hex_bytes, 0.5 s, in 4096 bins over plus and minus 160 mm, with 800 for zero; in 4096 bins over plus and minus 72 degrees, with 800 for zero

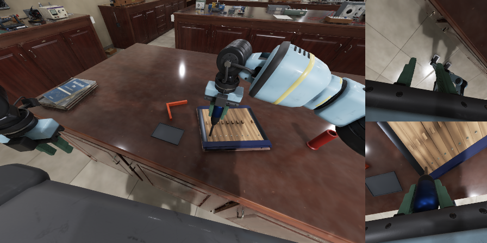R 131 339 325, 0 100 0, 93 0 -36, 35. L -396 358 184, -1 100 0, 99 1 15, 40. Base. Head 12 50. Camera 519, 0 76 65, 100 0 0

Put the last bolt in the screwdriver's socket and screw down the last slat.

8117FC849800800800C62800800800800800800A1F800800800800800
